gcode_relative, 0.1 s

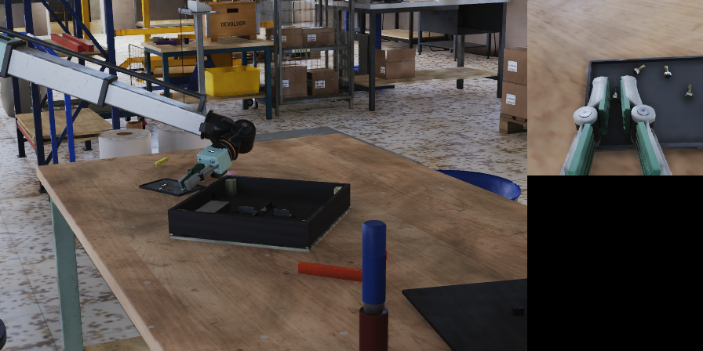R 651 -586 20, -83 -42 -36, -45 89 0, 10. Base. Camera 23 -2658 583, 36 90 -25, 92 -38 -2

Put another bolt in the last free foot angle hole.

G91 G1 X0.0 Y0.0 Z0.0 A0.0 B0.0 C0.0 S5.1
